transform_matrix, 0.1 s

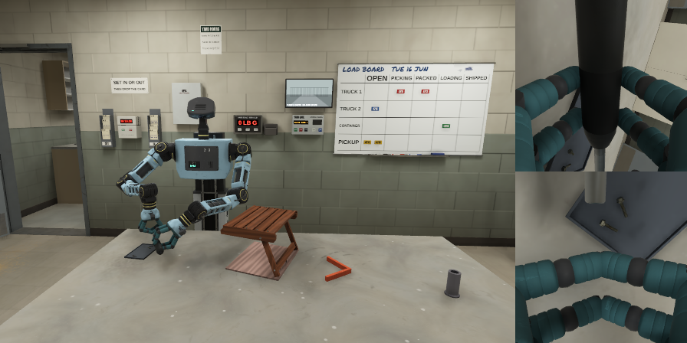R 452 -176 57, 0 0 -100, 53 -85 -1, 0, tips 19 -3 107, 19 3 108, -19 5 109, -19 -5 109. L 595 -86 74, 41 -71 -58, 29 -50 82, 22, tips 19 19 130, 19 -19 130, -19 -19 130, -19 19 130. Base. Camera 1825 425 625, -98 -6 -18, -6 100 0
right matrix: 0.848 0.530 -0.005 0.452 0.530 -0.848 0.005 -0.176 -0.002 -0.007 -1.000 0.057; gripper: 0.000; thumb: 0.019 -0.003 0.107; index: 0.019 0.003 0.108; middle: -0.019 0.005 0.109; ring: -0.019 -0.005 0.109
left matrix: 0.866 0.289 0.408 0.595 0.500 -0.500 -0.707 -0.086 0.000 0.817 -0.577 0.074; gripper: 0.022; thumb: 0.019 0.019 0.130; index: 0.019 -0.019 0.130; middle: -0.019 -0.019 0.130; ring: -0.019 0.019 0.130
base: 0.000 0.000 0.000

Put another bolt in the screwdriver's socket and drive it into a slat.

right matrix: 0.766 0.643 -0.007 0.465 0.643 -0.766 0.005 -0.181 -0.002 -0.008 -1.000 0.046; thumb: 0.019 0.003 0.102; index: 0.019 -0.007 0.099; middle: -0.019 -0.007 0.099; ring: -0.019 0.006 0.099
left matrix: 0.865 0.289 0.410 0.635 0.501 -0.499 -0.707 -0.063 0.000 0.817 -0.577 0.086; gripper: 0.007; thumb: 0.019 -0.002 0.122; index: 0.019 0.016 0.109; middle: -0.019 0.018 0.106; ring: -0.019 -0.016 0.110
